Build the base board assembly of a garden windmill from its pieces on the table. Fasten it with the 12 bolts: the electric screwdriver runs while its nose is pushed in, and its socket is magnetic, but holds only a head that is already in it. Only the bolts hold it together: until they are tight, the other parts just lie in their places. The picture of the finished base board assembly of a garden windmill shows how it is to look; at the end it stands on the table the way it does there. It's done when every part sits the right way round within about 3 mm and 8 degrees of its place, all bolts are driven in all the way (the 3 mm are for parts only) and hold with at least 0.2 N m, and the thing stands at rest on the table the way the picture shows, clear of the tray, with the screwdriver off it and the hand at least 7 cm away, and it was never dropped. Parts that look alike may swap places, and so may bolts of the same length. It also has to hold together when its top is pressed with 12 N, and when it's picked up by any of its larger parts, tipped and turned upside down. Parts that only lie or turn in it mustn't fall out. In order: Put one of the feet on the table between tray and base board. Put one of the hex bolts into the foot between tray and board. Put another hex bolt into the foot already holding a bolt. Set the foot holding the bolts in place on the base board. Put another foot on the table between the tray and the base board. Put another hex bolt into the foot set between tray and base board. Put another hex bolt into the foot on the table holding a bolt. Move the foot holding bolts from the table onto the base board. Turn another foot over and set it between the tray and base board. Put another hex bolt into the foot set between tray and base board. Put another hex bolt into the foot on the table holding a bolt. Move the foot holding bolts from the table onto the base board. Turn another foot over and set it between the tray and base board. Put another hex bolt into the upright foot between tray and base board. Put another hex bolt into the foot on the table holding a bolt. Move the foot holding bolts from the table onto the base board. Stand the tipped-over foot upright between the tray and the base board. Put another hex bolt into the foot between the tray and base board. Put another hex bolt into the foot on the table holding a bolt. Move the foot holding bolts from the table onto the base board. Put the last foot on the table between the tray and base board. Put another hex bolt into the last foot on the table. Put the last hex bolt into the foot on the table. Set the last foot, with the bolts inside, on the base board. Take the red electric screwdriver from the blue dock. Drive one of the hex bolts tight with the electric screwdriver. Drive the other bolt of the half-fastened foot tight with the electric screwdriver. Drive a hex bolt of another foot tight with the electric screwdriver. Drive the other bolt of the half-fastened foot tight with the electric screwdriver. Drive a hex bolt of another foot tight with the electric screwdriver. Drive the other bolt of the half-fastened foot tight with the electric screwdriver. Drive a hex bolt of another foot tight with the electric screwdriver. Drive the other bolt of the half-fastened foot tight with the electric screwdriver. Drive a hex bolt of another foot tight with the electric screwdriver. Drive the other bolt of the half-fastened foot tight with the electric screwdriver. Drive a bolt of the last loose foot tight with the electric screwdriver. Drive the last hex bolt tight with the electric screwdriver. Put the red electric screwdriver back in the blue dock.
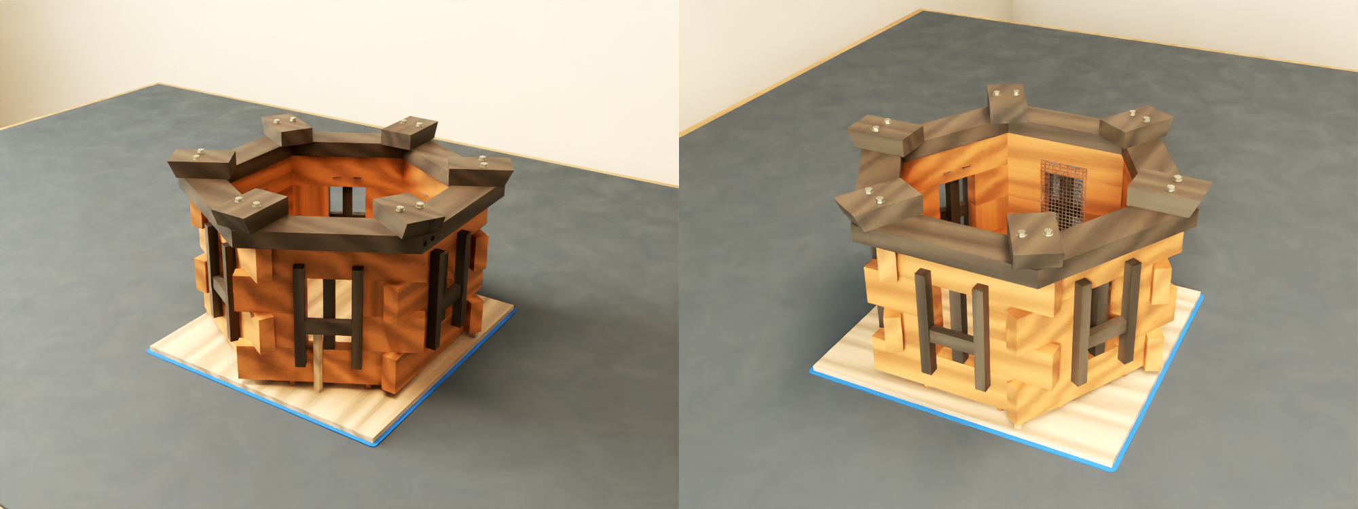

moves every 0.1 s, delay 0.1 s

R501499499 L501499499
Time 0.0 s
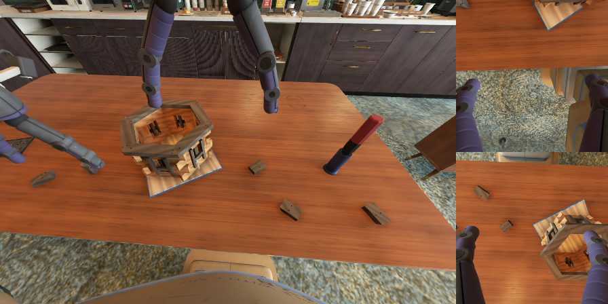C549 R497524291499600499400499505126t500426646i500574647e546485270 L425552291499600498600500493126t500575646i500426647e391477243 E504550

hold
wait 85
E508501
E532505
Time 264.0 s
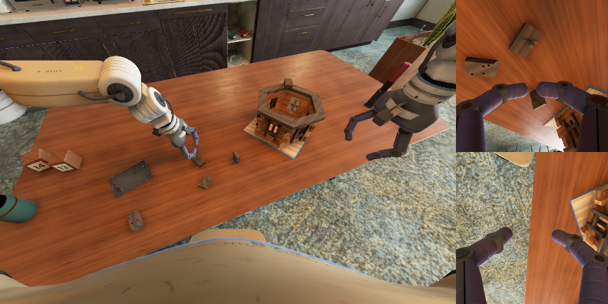C555 R585575308499600500458499591049t500467646i500532646e623501271 L472614333532594513520480596009t500513630i500488630e406530301 E500555

L498504500506531510500
L497504499506531509500
L497504499505531509500
L498504499504532509500t500499500
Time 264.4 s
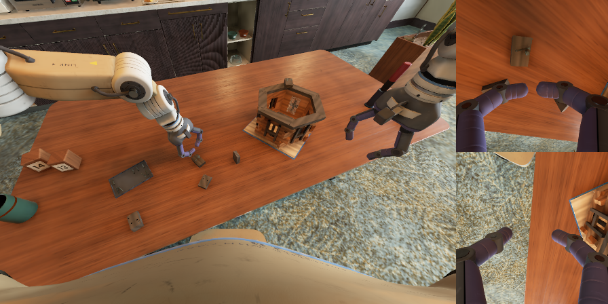C555 R585575308499600500458499591049t500467646i500532646e623501271 L470616334524597508562478575009t500513630i500488630e412527303 E500555

L498504500504532508500t500498499i500503499e521491504
L498505501504532508500t500497498i500506498
L498505501503532508500t500500501i500500501
L498506500502532507500t500501501i500498501
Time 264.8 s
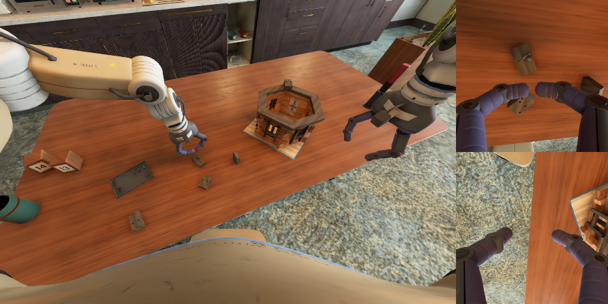C555 R585578308499600500458499591049t500467646i500532646e624502272 L469621335515599504591485538003t500511629i500491629e420526305 E500555

L498503500501533507500
L498503499501533507500i500499500
L498503499500533507500
L499504499499532506500
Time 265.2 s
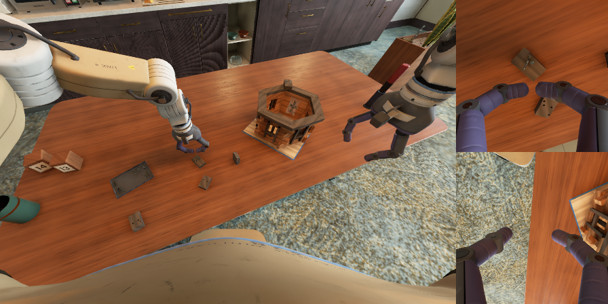C555 R585577308499600500458499591049t500467646i500532646e623502271 L468623335505600501600495492007t500512630i500489630e428524305 E500555

L498509499499526505500
L497515500500520503500e512514502
Re499503503 L497518500500512502500
L497516500
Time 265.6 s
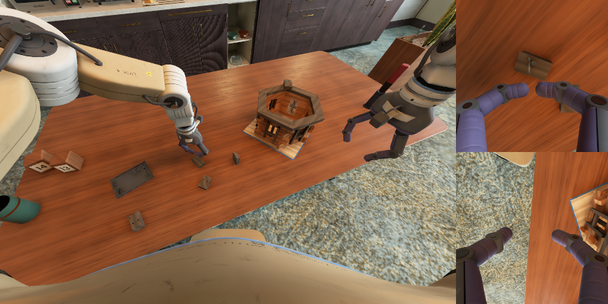C555 R585579308499600501458499591049t500467646i500532646e623503272 L468630336499600498591500458007t500512630i500489630e433530306 E500555

L498513498
hold
hold
hold
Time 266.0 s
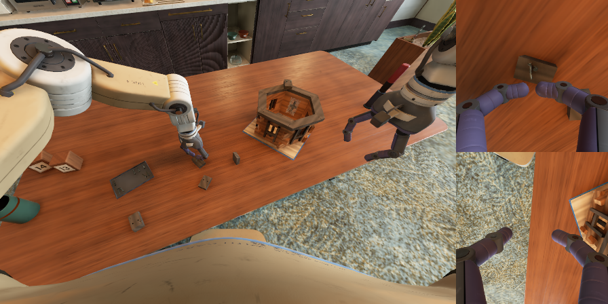C555 R585577308499600500458499591049t500467646i500532646e624503272 L467632336498600498590501457007t500512630i500489630e434531306 E500555

hold
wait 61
L499501499501500499500
L499503499502500498500
L498504498503500498500
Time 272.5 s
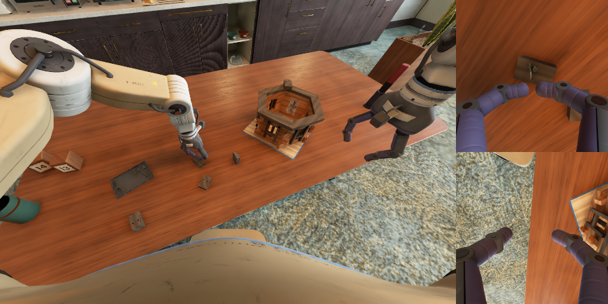C555 R585577308499600500458499591049t500467646i500532646e624503272 L467633336499600500590500457007t500512630i500489630e432531306 E500555

L498504498503499499500
L499505498503499499500
L499505499503500498500
L498505499503500498500
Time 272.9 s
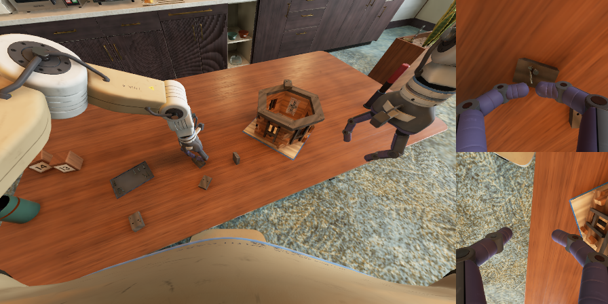C555 R585577308499600500458499591049t500467646i500532646e624503272 L467635336501600504591501458007t500512630i500489630e430532306 E500555

L498505498
L499505499
L500505499501500500500
L499505499
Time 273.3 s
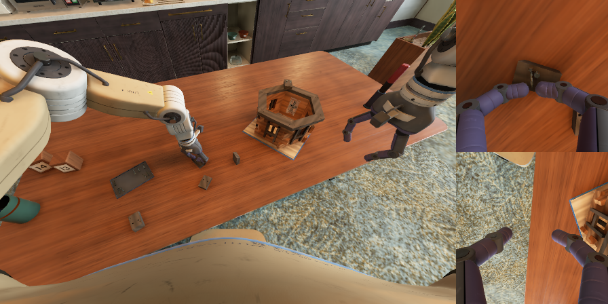C555 R585577308499600500458499591049t500467646i500532646e624503272 L467638336502600506591501458007t500512630i500489630e429534306 E500555

L499505498
L499505499
L499504499
L499502499
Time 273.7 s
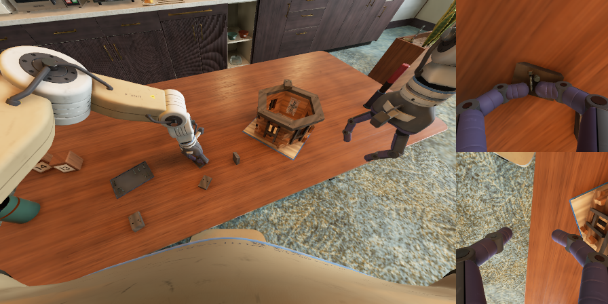C555 R585577308499600500458499591049t500467646i500532646e624503272 L467640336502600506591501458006t500512629i500489630e430536306 E500555

L499498499t500500501i500500501
hold
hold
hold
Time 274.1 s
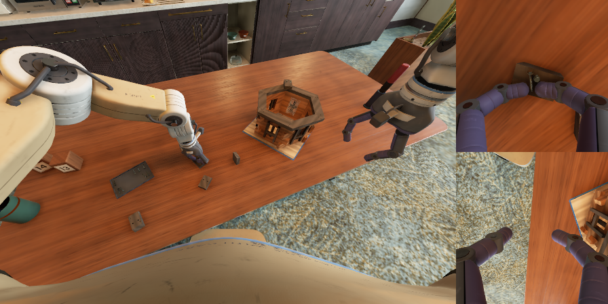C555 R585577308499600500458499591049t500467646i500532646e624503272 L467640336502600506591501458006t500512630i500489631e430536306 E500555

hold
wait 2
Lt500495500i500505500
hold
Li500505500
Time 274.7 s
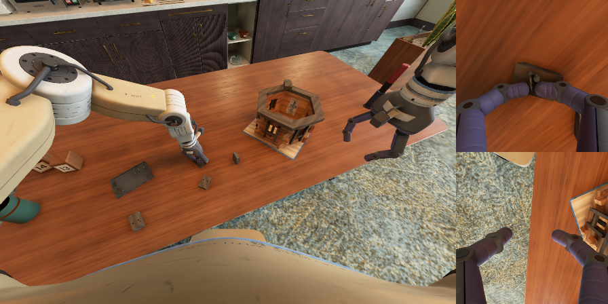C555 R585577308499600500458499591049t500467646i500532646e624503272 L467640336502600506591501458000t500508630i500492631e430536306 E500555

L499500499t500500499i500501499
Lt500499499i500503498
L499499499t500497497i500506496
Lt500496498i500507496
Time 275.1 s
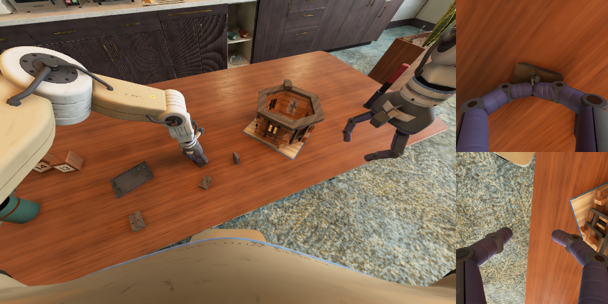C555 R585577308499600500458499591049t500467646i500532646e624503272 L467640336502600506591501458000t500508629i500494630e430536306 E500555

L499499499
Lt500496498
hold
L499500499
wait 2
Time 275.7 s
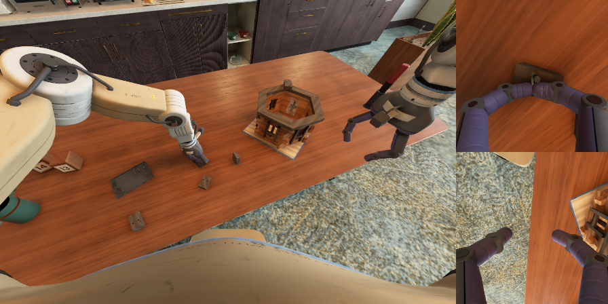C555 R585577308499600500458499591049t500467646i500532646e624503272 L467640336502600506591501458000t500507629i500494630e430536306 E500555

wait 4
Le499505500
L499499499
L499498499
L498495499
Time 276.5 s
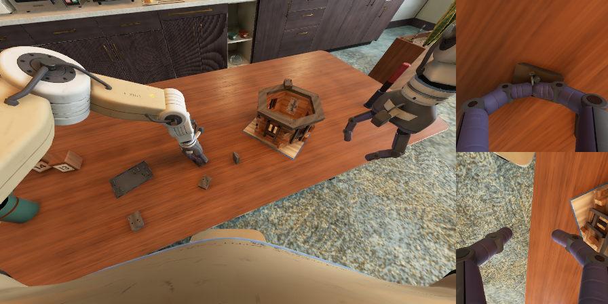C555 R585576308499600500458499591049t500467646i500532646e623502271 L467639336502600506591501458000t500507629i500494630e429535306 E500555

L498491499
L498487499
L498488499
L498490499
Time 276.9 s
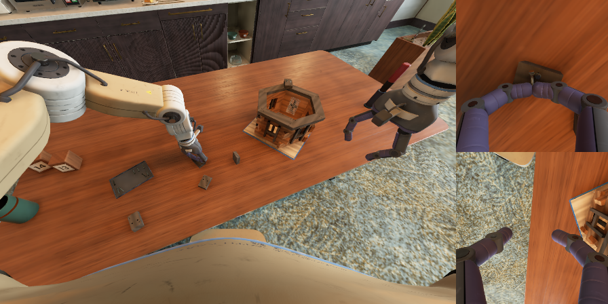C555 R585576308499600500458499591049t500467646i500532646e623502271 L467636336502600506591501458000t500507629i500494630e428533306 E500555

L498494499
hold
hold
hold
hold
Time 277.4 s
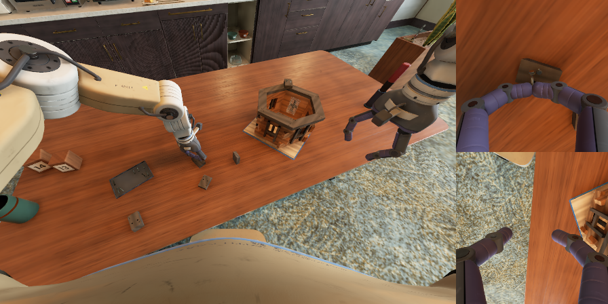C555 R585576308499600500458499591049t500467646i500532646e623502271 L466634336502600506591501458000t500507629i500494630e427532306 E500555

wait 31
L498498498500499500500
L493498497500498500500
L488499496500496499500
L482499494500494499500
L479499493500492500500
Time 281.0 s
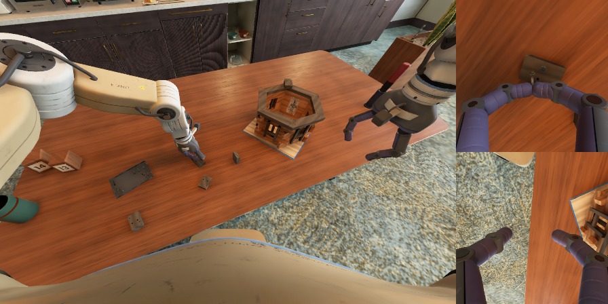C555 R585576308499600500458499591049t500467646i500532646e623502271 L463634335502600506592500461000t500507629i500494630e423531305 E500555

L477499493500491500500
L476499492500491500500
L476498493500492500500
L477499492500492501500
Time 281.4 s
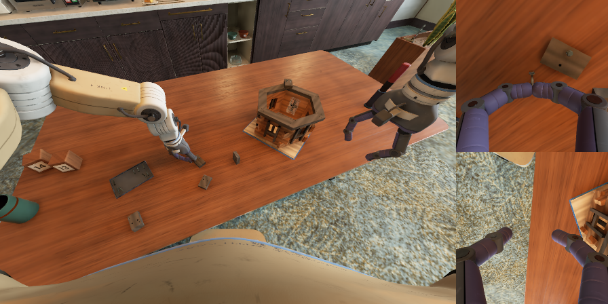C555 R585576308499600500458499591049t500467646i500532646e624502271 L454634333502600507596500473000t500507629i500494630e414531304 E500555

L479500493500492500500
L481504493500492500500
L487510495
L494515497
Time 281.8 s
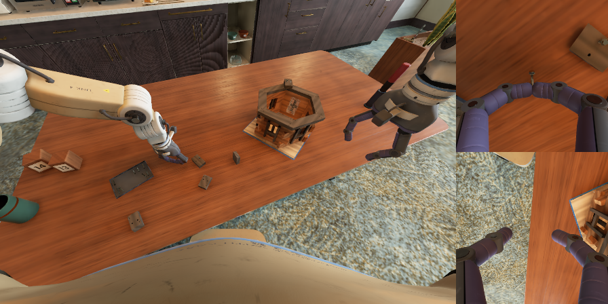C555 R585576308499600500458499591049t500467646i500532646e624502271 L446635330501600507599500484000t500507629i500494630e408532302 E500555

L498515499e500518500
L498512500
L499508499
L499506499
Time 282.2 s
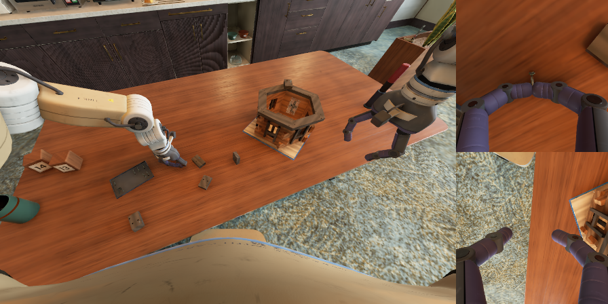C555 R585577308499600500458499591049t500467646i500532646e624502271 L445642330500600507599501484000t500507629i500494630e408538302 E500555

hold
hold
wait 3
Li500506497
Lt500499499i500502499
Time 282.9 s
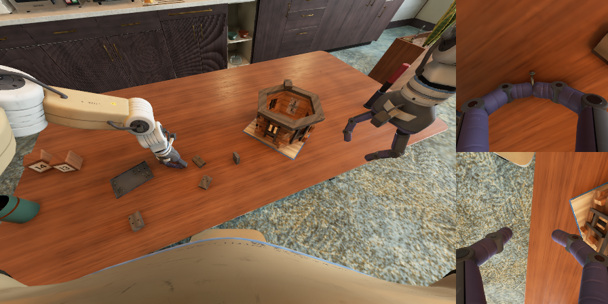C555 R585577308499600500458499591049t500467646i500532646e624502271 L445643330501600507599501484000t500507629i500494630e408539302 E500555

Lt500501500i500499500
Lt500503500i500497500
Lt500504500i500496500
Li500496500
hold
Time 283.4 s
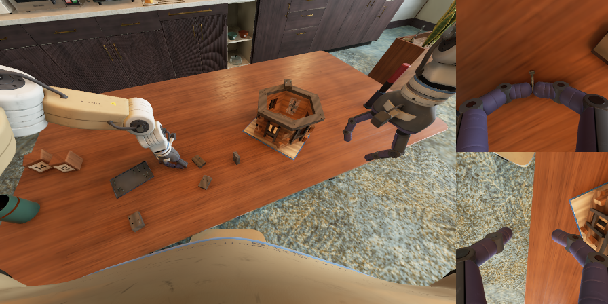C555 R585577308499600500458499591049t500467646i500532646e624502271 L445643330501600507599501484003t500511630i500491630e408539302 E500555

hold
hold
L500495500499500500500
L500491500498500500500
L500487502496500501500
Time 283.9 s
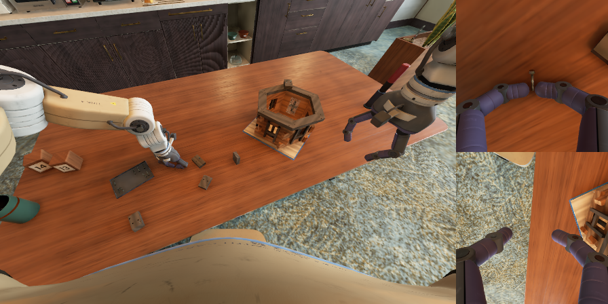C555 R585577308499600500458499591049t500467646i500532646e624502271 L445642330500600506599500484006t500512630i500489630e409538302 E500555

L500484503495500501500
L501484504495500501500
L501487503496500500500
L500491501
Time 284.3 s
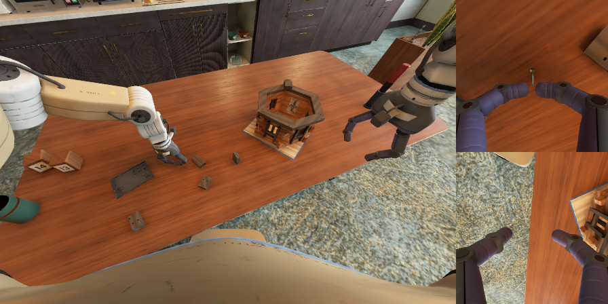C555 R585577308499600500458499591049t500467646i500532646e624502271 L445636332499600499599500484006t500512630i500489630e411535303 E500555

hold
hold
hold
hold
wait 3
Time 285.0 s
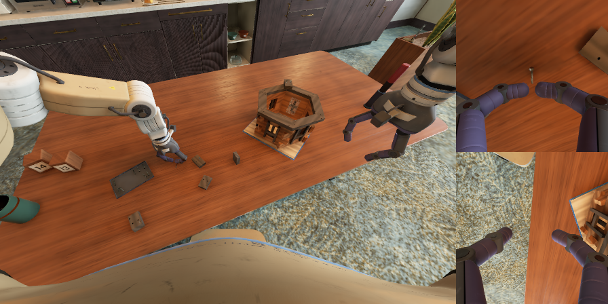C555 R585577308499600500458499591049t500467646i500532646e624502271 L445635332500600498599500484006t500512630i500489630e411534303 E500555

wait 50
L500501499
L500503500
L499505500500499501500
L499505500
L500505499
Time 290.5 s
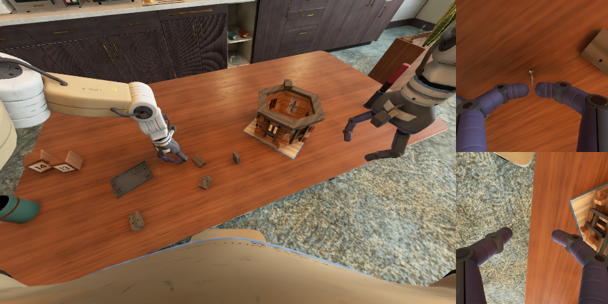C555 R585577308499600500458499591049t500467646i500532646e624502271 L445637332499600498599501485006t500512630i500489630e412536304 E500555

L500504500
L500504500500499500500
L499505499
L499505499
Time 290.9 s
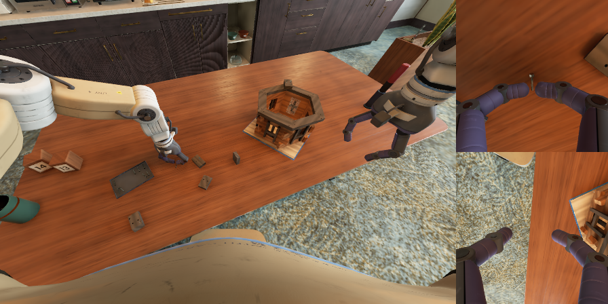C555 R585577308499600500458499591049t500467646i500532646e624502271 L446640333499600498599501486006t500512630i500489630e413537304 E500555

L499504500
L500504500
L500504499
L500505499
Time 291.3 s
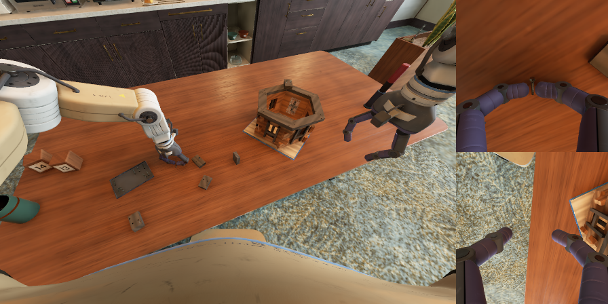C555 R585577308499600500458499591049t500467646i500532646e624502271 L445642333499600498599501486006t500512630i500489630e414539304 E500555

L499505499
L499504499
L499499499t500500501i500500501
hold
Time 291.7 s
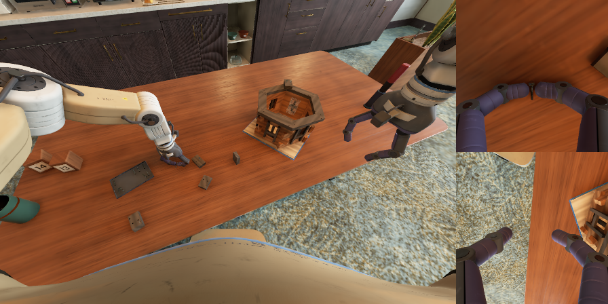C555 R585577308499600500458499591049t500467646i500532646e624502272 L445644333499600498599501486006t500512629i500489630e414540304 E500555

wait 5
Lt500499501i500501501
Lt500495500i500505500
L499499499
Lt500496500i500505500
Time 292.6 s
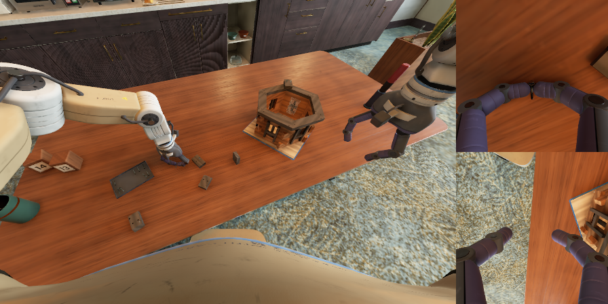C555 R585577308499600500458499591049t500467646i500532646e624502271 L445643333499600498599501486000t500508630i500492631e414540304 E500555

Lt500501499i500501499
Lt500499498i500504497
Lt500498498
Li500504498
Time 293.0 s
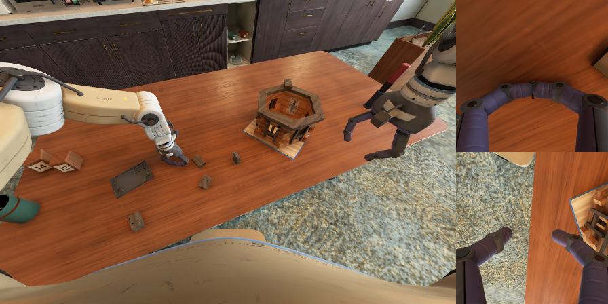C555 R585577308499600500458499591049t500467646i500532646e624502271 L445643333499600498599501486000t500508629i500494630e414540304 E500555

hold
Lt500497499i500505498
hold
Lt500496498i500506497
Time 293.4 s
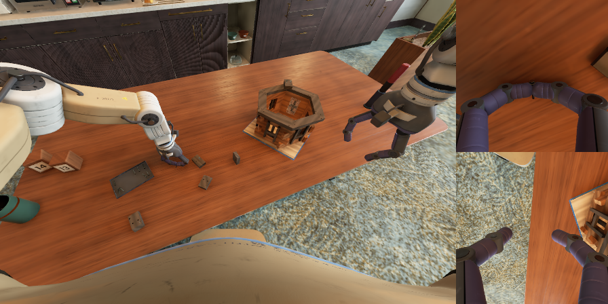C555 R585577308499600500458499591049t500467646i500532646e624502271 L445643333499600498599501486000t500508629i500494630e414540304 E500555

Li500507496
hold
Lt500496498
L499499499
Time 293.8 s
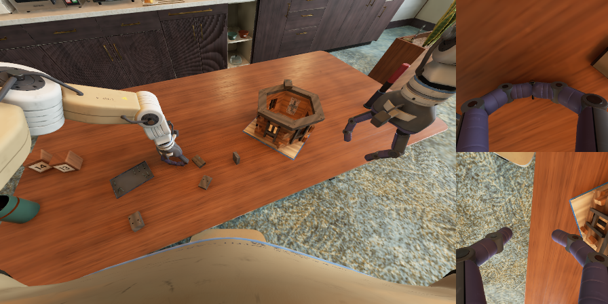C555 R585577308499600500458499591049t500467646i500532646e624502271 L445643333499600498599501486000t500507629i500494630e414540304 E500555

L500493499
L500487499
L500483499
L500484498
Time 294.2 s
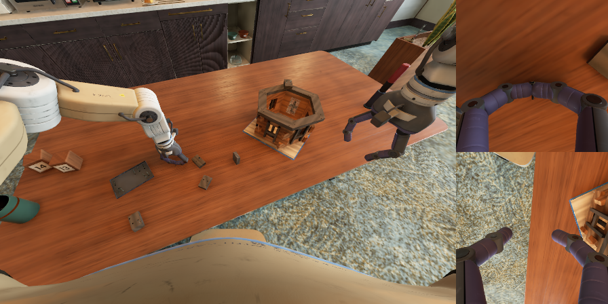C555 R585577308499600500458499591049t500467646i500532646e624502271 L446639333499600498599501486000t500507629i500494630e413537304 E500555

L500489499
L499495498
hold
hold
hold
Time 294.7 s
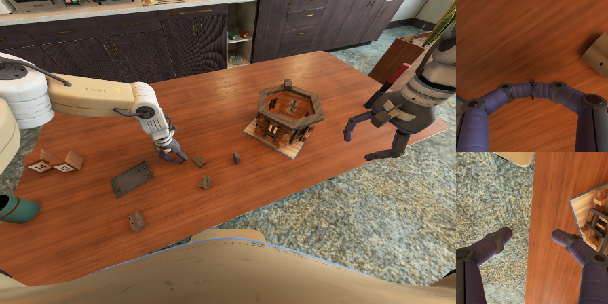C555 R585577308499600500458499591049t500467646i500532646e624502271 L446637333499600498599501486000t500507629i500494630e413535304 E500555

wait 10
L501495499
L502489499
L503486500501494499500
L502490500502484497500
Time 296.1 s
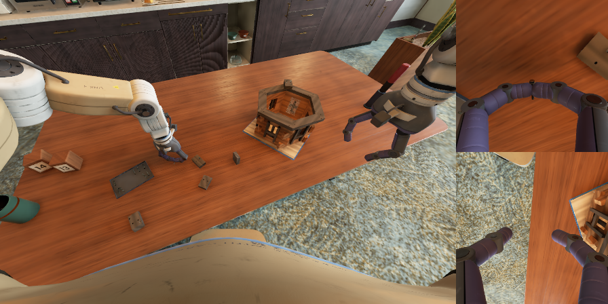C555 R585577308499600500458499591049t500467646i500532646e624502271 L447634333499600499599501489000t500507629i500494630e412533304 E500555

L502494499503475496500
L501496499503469495500
L502497499502468494500
L502497499502467493500
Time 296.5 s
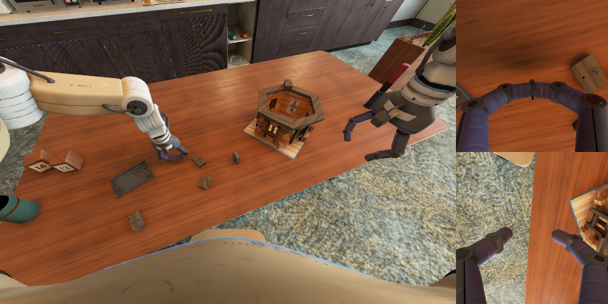C555 R585577308499600500458499591049t500467646i500532646e624502271 L448632333506600503595494529000t500507629i500494630e407535302 E500555

L503497499502467493500
L503497499501466492500t500498499i500504498
L504497500501467492500
L504498500500467492500
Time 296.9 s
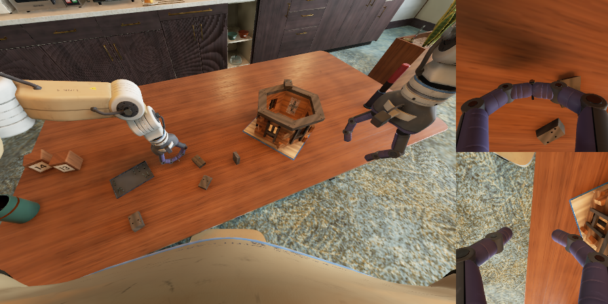C555 R585577308499600500458499591049t500467646i500532646e624502271 L450632333513599510570484570000t500507629i500494630e401539299 E500555

L504498499500468491500
L504498499499468490500
L503498500499468490500
L504498500498468489500
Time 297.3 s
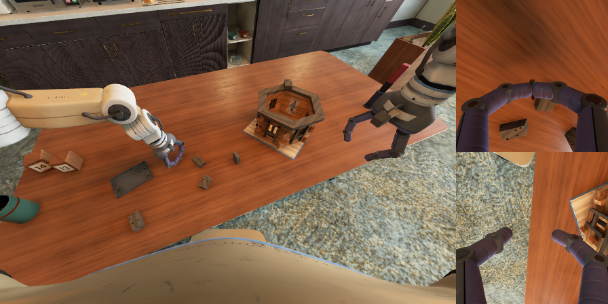C555 R585577308499600500458499591049t500467646i500532646e624502271 L452631333520597517530478593000t500507629i500494630e396543297 E500555

L504498499498467489500
L503497500497468489500
L503497500497469488500
L504498499496469487500
